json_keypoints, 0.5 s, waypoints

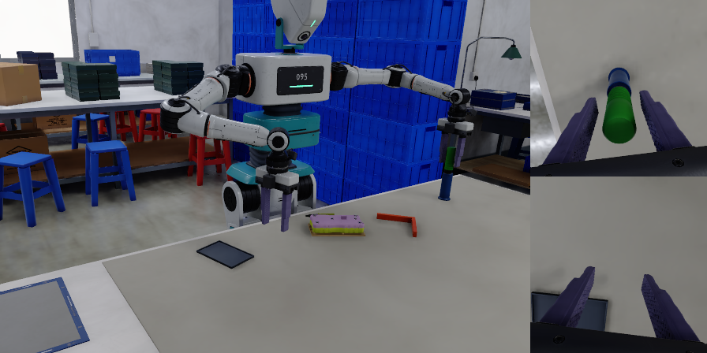R 399 -271 848, 0 0 -100, 97 25 0, 64. L 377 589 918, 0 0 -100, 100 0 0, 58. Base. Camera 1428 -1003 1401, -79 53 -31, 55 83 3
{"right": {"points": [399.3, -270.2, 968.5, 358.0, -281.4, 848.7, 439.7, -260.2, 848.3]}, "left": {"points": [376.5, 589.1, 1037.8, 415.4, 588.8, 917.9, 337.7, 588.5, 917.8]}, "base": [0.0, 0.0, 0.000]}

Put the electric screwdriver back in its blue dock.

{"right": {"points": [399.2, -270.2, 968.5, 358.0, -281.4, 848.6, 439.8, -260.2, 848.3]}, "left": {"points": [377.6, 588.7, 1053.6, 419.4, 588.4, 933.5, 335.6, 588.2, 933.6]}, "base": [-0.2, 0.0, 0.000]}
